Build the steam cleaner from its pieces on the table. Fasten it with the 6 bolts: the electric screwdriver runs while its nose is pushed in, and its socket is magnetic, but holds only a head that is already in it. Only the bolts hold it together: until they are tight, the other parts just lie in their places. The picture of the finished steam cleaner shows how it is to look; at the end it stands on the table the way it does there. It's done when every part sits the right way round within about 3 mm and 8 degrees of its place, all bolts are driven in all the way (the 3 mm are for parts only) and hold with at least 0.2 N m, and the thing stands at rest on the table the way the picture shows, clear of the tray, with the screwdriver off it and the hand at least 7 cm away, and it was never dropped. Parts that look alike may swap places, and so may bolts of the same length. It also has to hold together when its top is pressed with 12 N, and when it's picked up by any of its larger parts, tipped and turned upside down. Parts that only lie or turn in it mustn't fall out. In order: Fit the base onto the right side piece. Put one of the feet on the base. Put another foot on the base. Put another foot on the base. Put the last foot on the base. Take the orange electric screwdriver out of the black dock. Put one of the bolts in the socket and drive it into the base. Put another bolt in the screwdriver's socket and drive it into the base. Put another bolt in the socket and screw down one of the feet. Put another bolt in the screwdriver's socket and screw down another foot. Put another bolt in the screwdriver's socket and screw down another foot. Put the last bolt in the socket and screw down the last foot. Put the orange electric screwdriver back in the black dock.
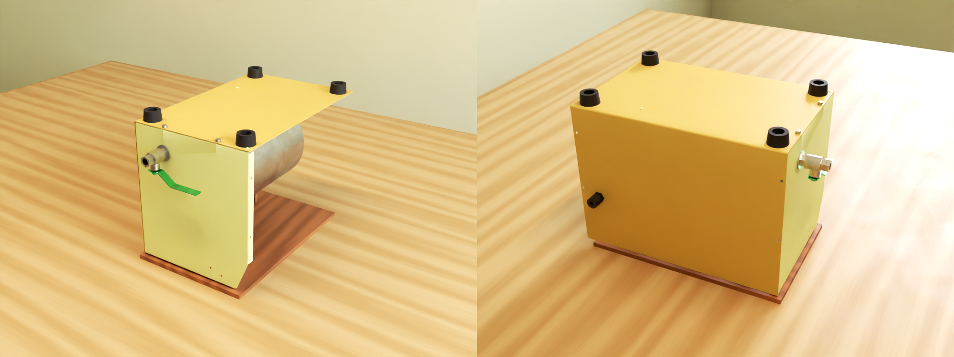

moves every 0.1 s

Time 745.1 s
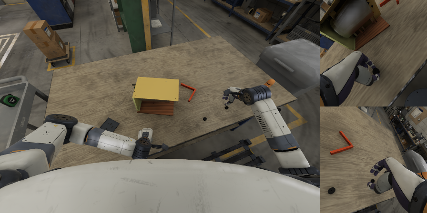C558 R599649352499600500517500599030t515524624i523570625m506569625r490540566l479539559e614615249 L484681303500600500500500400008t518470624i515439625m506456565r490459558l479460552e405609292 E500558

Lt499485496i502515495m500499498r500499499l500499499
Lm500499499r500499499l500499499
Lr500499499
Lt500486496i502514495r500499499
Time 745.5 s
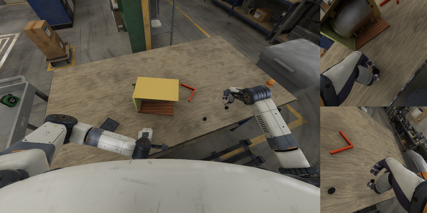C558 R599649352499600500517500599030t515524624i523570625m506569625r490540566l479539559e614615249 L484681303500600500500500400009t517470624i515439625m506455563r490458556l478458551e405609292 E500558

Lr500499499
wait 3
Li503515495
hold
L500496500t499486496
L500487501e499494505
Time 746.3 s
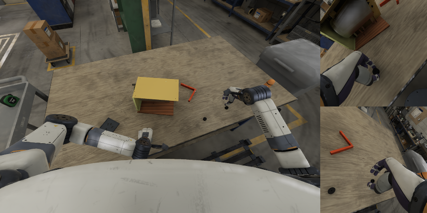C558 R599649352499600500517500599030t515524624i523570625m506569625r490540566l479539559e614615249 L484680303500600500500500400009t516470624i516439625m506455563r490457556l478458551e404608292 E500558

L500478501
L500474501t501486496
L500479501
L500488501
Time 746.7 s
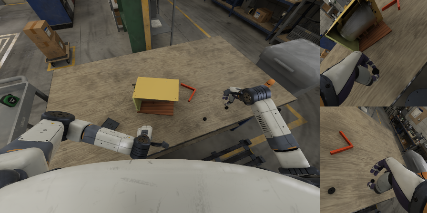C558 R599649352499600500517500599030t515524624i523570625m506569625r490540566l479539559e614615249 L484671304500600500500500400008t515470624i517439625m506455563r490457556l478458551e403606294 E500558

hold
Lt502486496
hold
hold
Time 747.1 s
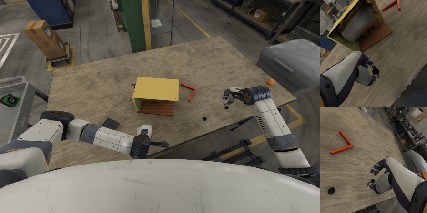C558 R599649352499600500517500599030t515524624i523570625m506569625r490540566l479539559e614615249 L484670304500600500500500400008t515470624i517439625m506455563r490457556l478458551e403605294 E500558

Li501514495
hold
hold
hold
